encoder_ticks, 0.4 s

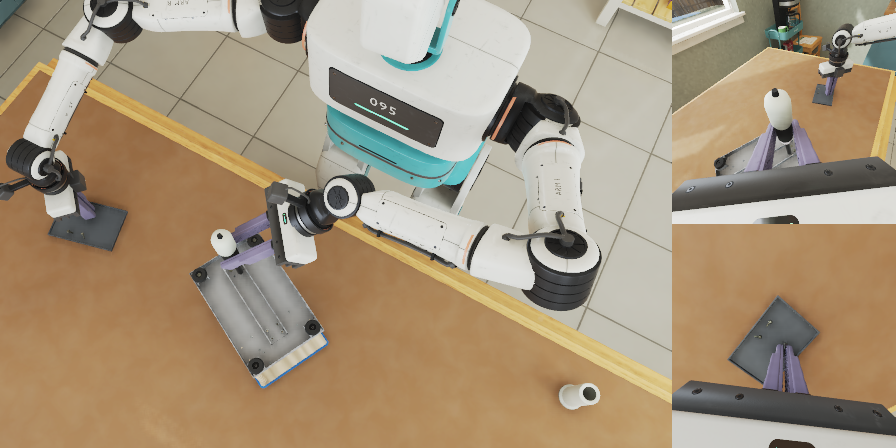R joints 83 66 -100 68 -86 74 46, 483 -523 15, 0 0 -100, -69 -72 0, 5. L joints 118 19 -107 118 -120 42 72, 457 -120 272, 50 -60 -62, -77 -64 0, 29. Torso joints 314. Base. Camera 624 176 1220, -30 -16 -94, -49 87 0
2995,2794,905,2825,1065,2885,2575,5,3396,2263,834,3388,679,2522,2868,29,314,0,0,2048

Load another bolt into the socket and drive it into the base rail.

2995,2790,906,2816,1067,2888,2570,0,3397,2264,835,3390,678,2522,2869,0,314,0,0,2048
